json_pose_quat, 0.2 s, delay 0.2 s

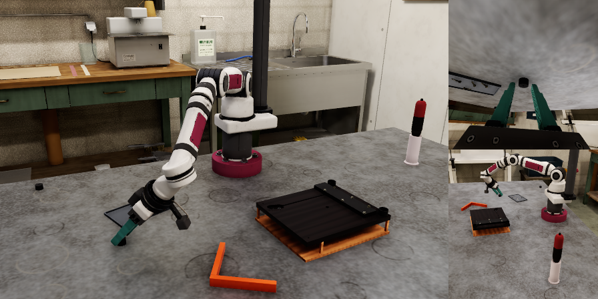R 321 -438 24, -46 -46 -76, 71 -70 0, 35. Camera 1182 -538 537, -87 36 -34, 38 92 0
{"arm": {"position": [0.321, -0.438, 0.024], "rotation": [0.133, 0.865, 0.363, -0.320], "gripper": 0.035}}

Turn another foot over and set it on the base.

{"arm": {"position": [0.321, -0.438, 0.015], "rotation": [0.139, 0.860, 0.361, -0.332], "gripper": 0.010}}
